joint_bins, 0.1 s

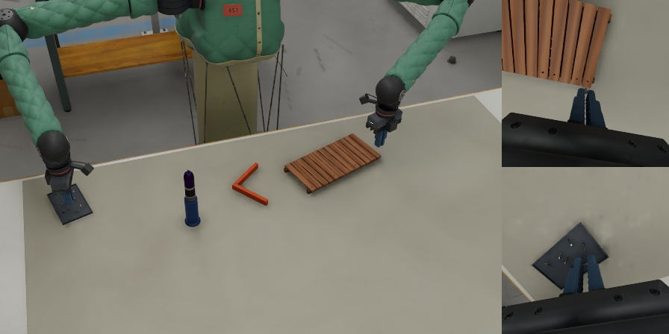R joints 82 86 -96 100 -92 76 -64, 628 -695 64, 0 1 -100, 98 -20 0, 9. L joints 93 60 -107 116 85 -76 73, 675 307 82, 0 0 -100, -28 96 0, 5. Torso joints 622. Base. Camera 1989 -551 1357, -70 22 -68, 29 96 1

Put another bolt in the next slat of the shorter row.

126 127 127 127 127 125 128 22 124 128 129 127 126 130 129 0 131 128 128 128
